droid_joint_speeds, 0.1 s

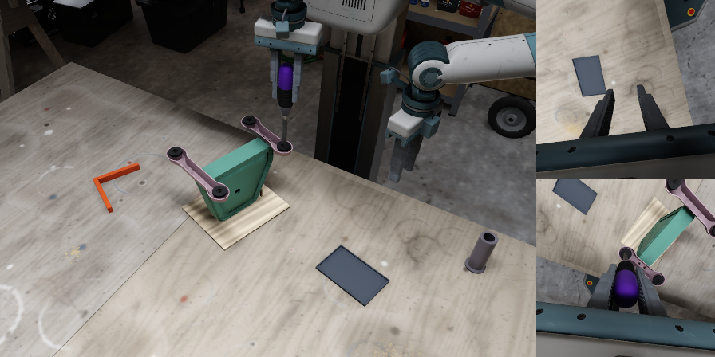R joints 104 12 -95 112 -78 83 -94, 468 44 355, 0 0 -100, 23 -97 0, 33. L joints 103 64 -114 131 -93 77 -37, 449 325 249, -1 0 -100, -98 22 1, 40. Torso joints 793. Base. Camera 1258 484 976, -61 -37 -70, -53 85 0

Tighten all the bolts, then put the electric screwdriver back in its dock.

[0.00, 0.01, 0.00, 0.00, 0.00, 0.00, -0.01, 0.82, 0.00, 0.00, 0.00, 0.00, 0.00, 0.00, 0.00, 0.69, 0.000, 0.000, 0.000, 0.00]
